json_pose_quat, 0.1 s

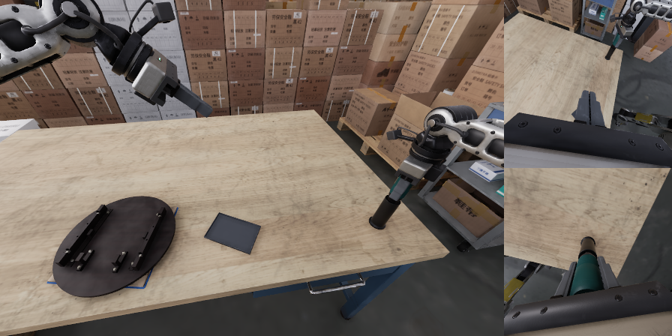R 565 -307 147, 0 1 -100, 75 -66 -1, 36. L 476 180 379, 34 -63 -70, -88 -47 0, 0. Base. Head 11 40. Camera 123 16 543, 75 15 -64, 19 -98 0
{"right": {"position": [0.565, -0.307, 0.147], "rotation": [0.004, -0.910, -0.414, -0.003], "gripper": 0.036}, "left": {"position": [0.476, 0.180, 0.379], "rotation": [0.197, 0.791, -0.475, 0.331], "gripper": 0.000}, "base": [0.000, 0.000, 0.000], "head": [0.191, 0.698]}

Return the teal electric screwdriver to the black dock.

{"right": {"position": [0.566, -0.306, 0.146], "rotation": [0.003, -0.910, -0.414, -0.007], "gripper": 0.052}, "left": {"gripper": 0.005}}
